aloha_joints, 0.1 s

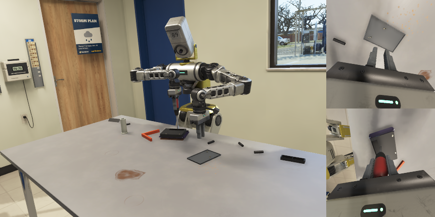R joints 92 -3 -89 102 92 -91 -6, 288 97 191, 0 0 -100, 93 37 0, 30. L joints 60 66 -62 90 78 -90 115, 450 401 112, 0 0 -100, 100 8 0, 20. Torso joints 392. Base. Camera 1415 1137 549, -68 -70 -23, -70 71 -9
[1.040, 1.147, -1.074, 1.568, 1.362, -1.580, 2.015, 0.18, 1.601, -0.059, -1.549, 1.784, 1.602, -1.588, -0.111, 0.27, 0.392, 0.000, 0.000, 0.000]

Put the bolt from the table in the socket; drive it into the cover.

[1.040, 1.147, -1.074, 1.569, 1.362, -1.579, 2.015, 0.18, 1.597, -0.059, -1.553, 1.784, 1.597, -1.584, -0.111, 0.18, 0.392, 0.000, 0.000, 0.000]
